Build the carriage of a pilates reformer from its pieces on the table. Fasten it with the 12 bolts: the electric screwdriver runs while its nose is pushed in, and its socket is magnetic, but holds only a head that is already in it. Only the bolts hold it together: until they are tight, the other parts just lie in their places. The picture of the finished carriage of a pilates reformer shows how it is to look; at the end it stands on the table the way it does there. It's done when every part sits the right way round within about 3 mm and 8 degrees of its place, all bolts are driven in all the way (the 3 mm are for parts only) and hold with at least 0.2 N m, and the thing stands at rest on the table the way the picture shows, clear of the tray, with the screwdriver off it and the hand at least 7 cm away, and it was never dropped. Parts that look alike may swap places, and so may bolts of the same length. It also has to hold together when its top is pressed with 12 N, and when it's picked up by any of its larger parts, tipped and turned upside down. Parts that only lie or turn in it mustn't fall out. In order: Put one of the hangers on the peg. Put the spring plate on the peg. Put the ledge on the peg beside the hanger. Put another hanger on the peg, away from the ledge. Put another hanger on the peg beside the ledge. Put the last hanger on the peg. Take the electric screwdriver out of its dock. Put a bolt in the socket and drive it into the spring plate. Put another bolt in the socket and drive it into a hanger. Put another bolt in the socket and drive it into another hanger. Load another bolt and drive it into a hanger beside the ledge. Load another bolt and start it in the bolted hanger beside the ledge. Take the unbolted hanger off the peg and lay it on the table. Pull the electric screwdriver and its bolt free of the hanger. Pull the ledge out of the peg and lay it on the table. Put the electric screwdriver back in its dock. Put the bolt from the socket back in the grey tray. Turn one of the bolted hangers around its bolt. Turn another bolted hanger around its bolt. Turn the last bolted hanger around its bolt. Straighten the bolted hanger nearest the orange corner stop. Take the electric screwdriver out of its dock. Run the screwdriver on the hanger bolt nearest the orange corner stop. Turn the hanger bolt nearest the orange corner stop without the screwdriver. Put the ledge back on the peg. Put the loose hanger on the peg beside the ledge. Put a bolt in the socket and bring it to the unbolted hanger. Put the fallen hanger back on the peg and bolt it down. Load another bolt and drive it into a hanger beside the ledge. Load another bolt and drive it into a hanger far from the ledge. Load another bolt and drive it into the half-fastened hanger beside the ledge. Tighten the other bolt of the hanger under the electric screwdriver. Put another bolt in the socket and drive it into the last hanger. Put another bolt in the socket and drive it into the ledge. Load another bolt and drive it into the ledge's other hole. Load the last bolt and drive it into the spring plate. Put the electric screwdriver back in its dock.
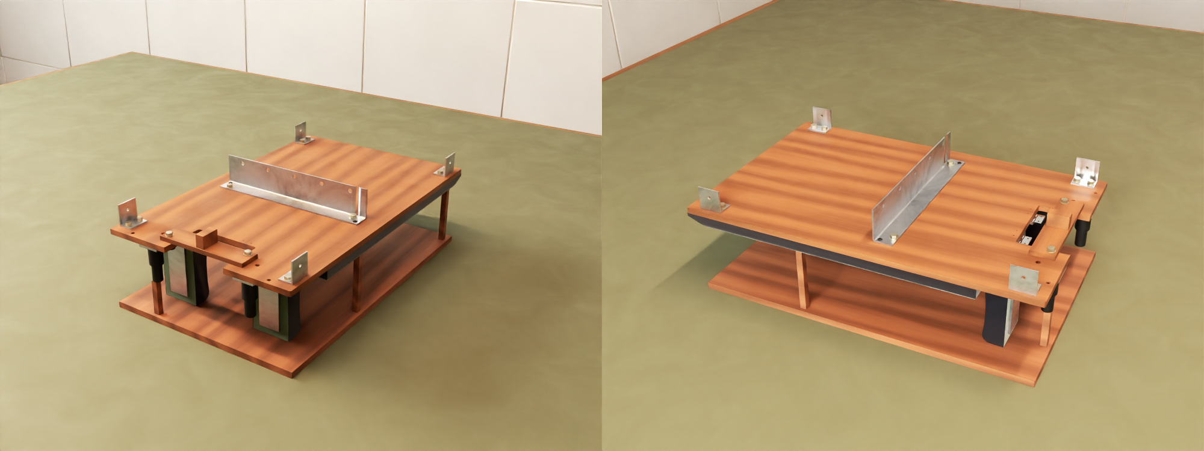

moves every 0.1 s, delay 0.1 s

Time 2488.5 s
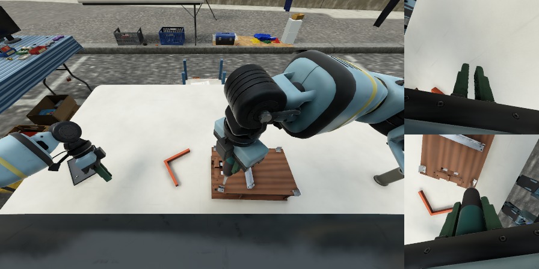C552 R518587294500600501551500414033e593542300 L403636306528592472459538583011e362568250

L460503512518526506500
L458503513517526507500
L457503513515525508500
L456503513513523508500
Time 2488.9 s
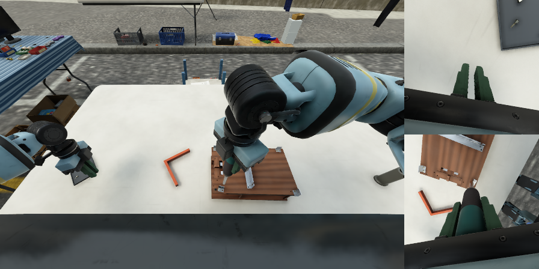C552 R518587294500600501551500414033e593542300 L388637310512598486488515598011e358563245

L458506512510520508500
L466513509507515506500
L479518505505509504500
L491515502502504502500
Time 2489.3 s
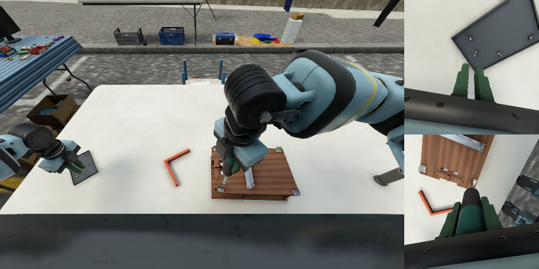C552 R518587294500600501551500414033e593542300 L372641315501600498514502599011e358563243

L498509501
L501505501
L501503500
hold
